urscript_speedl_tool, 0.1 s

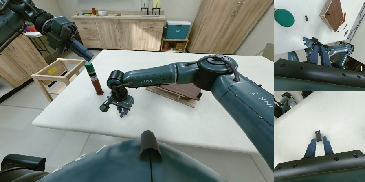R -73 419 265, 0 100 0, -92 0 39, 23. L -190 157 350, 71 70 -7, 70 -71 -8, 9. Base. Head 6 45. Camera 437, 0 71 71, 100 0 0

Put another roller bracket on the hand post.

speedl(in_tool([0.000, 0.000, 0.000, 0.00, 0.00, 0.00]), a=5) # right
rq_move(205) # right
speedl(in_tool([0.000, 0.000, 0.000, 0.00, 0.00, 0.00]), a=5) # left
rq_move(233) # left
set_base([0.000, 0.000, 0.00])
set_head([0.00, 0.00])
